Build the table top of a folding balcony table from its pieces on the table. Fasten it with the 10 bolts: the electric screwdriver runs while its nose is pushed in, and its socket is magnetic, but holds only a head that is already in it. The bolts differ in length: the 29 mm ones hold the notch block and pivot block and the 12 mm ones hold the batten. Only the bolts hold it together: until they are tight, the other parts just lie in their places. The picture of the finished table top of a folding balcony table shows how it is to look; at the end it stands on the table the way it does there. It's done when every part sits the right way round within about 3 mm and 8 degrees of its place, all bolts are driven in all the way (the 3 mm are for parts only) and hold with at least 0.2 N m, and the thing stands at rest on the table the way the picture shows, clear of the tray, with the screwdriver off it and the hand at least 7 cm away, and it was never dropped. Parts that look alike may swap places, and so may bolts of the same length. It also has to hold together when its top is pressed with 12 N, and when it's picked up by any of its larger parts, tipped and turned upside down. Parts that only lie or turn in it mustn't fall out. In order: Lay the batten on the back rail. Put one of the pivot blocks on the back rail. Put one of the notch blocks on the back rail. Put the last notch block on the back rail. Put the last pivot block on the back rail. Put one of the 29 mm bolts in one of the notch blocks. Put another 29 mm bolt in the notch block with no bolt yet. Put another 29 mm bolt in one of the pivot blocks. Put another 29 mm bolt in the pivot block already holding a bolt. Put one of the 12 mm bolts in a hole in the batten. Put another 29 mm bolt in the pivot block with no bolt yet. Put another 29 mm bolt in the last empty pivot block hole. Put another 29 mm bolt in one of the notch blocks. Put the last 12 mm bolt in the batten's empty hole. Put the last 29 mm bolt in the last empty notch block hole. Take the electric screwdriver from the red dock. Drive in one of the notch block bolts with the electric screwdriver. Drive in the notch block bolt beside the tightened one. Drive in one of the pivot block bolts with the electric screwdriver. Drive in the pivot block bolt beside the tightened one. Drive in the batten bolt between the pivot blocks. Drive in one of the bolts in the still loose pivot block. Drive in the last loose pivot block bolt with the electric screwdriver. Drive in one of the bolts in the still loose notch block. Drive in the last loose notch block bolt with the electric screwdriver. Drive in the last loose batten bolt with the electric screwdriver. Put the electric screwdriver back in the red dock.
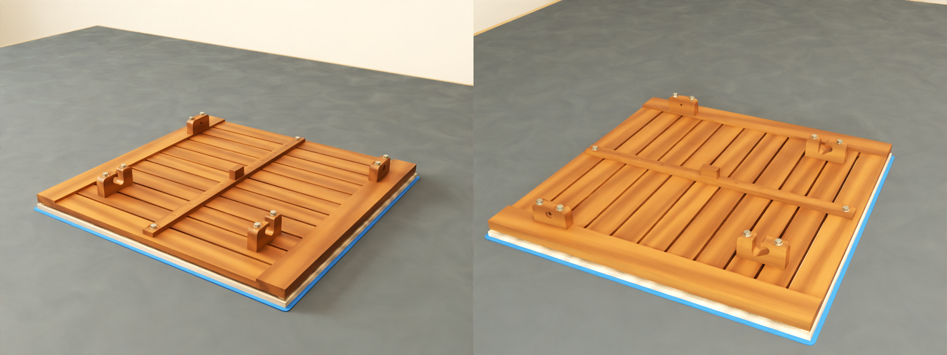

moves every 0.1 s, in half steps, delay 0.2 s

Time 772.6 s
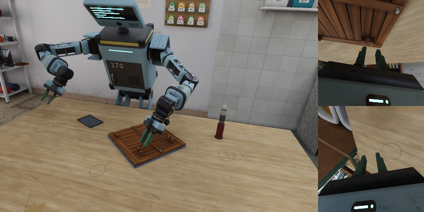C524 R331631532446577467581559505028e307570602 L488645453453582466553495416028e548593539

B491518500
B487524500
B485529500
B484531500
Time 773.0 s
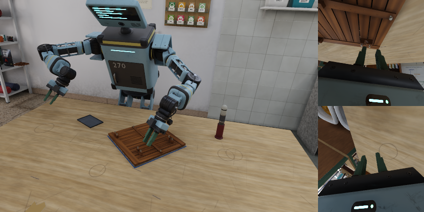C524 R337632534446577467581559505028e311570603 L493645455453582466553495416028e553593540

B484531500
B485528500
B487524500
B491517500
